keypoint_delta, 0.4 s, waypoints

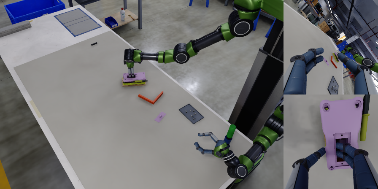R -82 1172 1328, 4 100 0, 10 -1 -99, 23, tips 0 -20 145, 12 20 146, -12 19 146. L 301 1054 668, -87 1 48, 31 -76 57, 36, tips 0 27 146, 12 -26 147, -12 -26 146. Base. Camera 1995, 0 73 69, 100 0 0

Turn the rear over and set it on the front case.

R499503503501499485498500515t500509497i500492498m500492498 L500500500500503497502496502t500500500i500500500m500501500 B500500500
